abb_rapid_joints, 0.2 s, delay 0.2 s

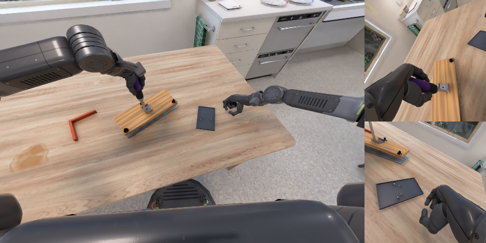R joints 96 66 -119 98 116 -25 -13, 482 -270 34, -13 28 -95, 87 49 2, 2, tips 17 35 106, 18 59 107, 6 43 74, -10 40 66, -22 39 60. L joints 102 48 -89 116 68 -74 49, 489 151 210, 0 12 -99, -93 35 4, 23, tips 14 -26 124, 23 -65 125, 6 -64 125, -10 -43 56, -22 -42 51. Torso joints 244. Base. Head -3 53. Camera 107 -5 558, 53 -3 -85, -6 -100 0
T_ROB_R: MoveAbsJ [96.1,65.6,-118.8,97.5,115.6,-25.1,-12.8], vmax, fine, tool0;
T_ROB_R: g_MoveTo 1.6;
T_ROB_R: Set_thumb [17.5,34.5,106.4];
T_ROB_R: Set_index [18.3,59.0,107.4];
T_ROB_R: Set_middle [6.1,43.3,74.3];
T_ROB_R: Set_ring [-9.6,40.4,66.4];
T_ROB_R: Set_little [-21.6,39.4,59.9];
T_ROB_L: MoveAbsJ [102.3,48.1,-89.3,116.3,67.6,-74.1,48.8], vmax, fine, tool0;
T_ROB_L: g_MoveTo 22.8;
T_ROB_L: Set_thumb [14.1,-26.5,124.1];
T_ROB_L: Set_index [23.1,-64.5,124.9];
T_ROB_L: Set_middle [6.0,-64.1,124.8];
T_ROB_L: Set_ring [-10.3,-43.0,55.9];
T_ROB_L: Set_little [-21.7,-41.9,51.0];
Set_torso [243.7];
Set_base [0.0,0.0,0.0];
Set_head [-3.4,52.9];

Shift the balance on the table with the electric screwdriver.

T_ROB_R: MoveAbsJ [95.6,65.3,-118.8,97.2,115.9,-24.9,-13.2], vmax, fine, tool0;
T_ROB_R: g_MoveTo 1.2;
T_ROB_R: Set_thumb [17.5,34.6,106.4];
T_ROB_R: Set_index [18.1,59.1,107.3];
T_ROB_R: Set_middle [6.1,43.2,74.3];
T_ROB_R: Set_ring [-9.7,40.2,65.7];
T_ROB_R: Set_little [-21.5,39.4,59.5];
T_ROB_L: MoveAbsJ [100.4,51.2,-88.1,114.6,74.2,-66.2,29.4], vmax, fine, tool0;
T_ROB_L: g_MoveTo 7.9;
T_ROB_L: Set_thumb [16.8,-50.2,116.3];
T_ROB_L: Set_index [21.6,-49.6,119.9];
T_ROB_L: Set_middle [6.2,-57.4,122.2];
T_ROB_L: Set_ring [-10.3,-43.0,55.5];
T_ROB_L: Set_little [-21.3,-41.9,51.2];
Set_torso [245.9];
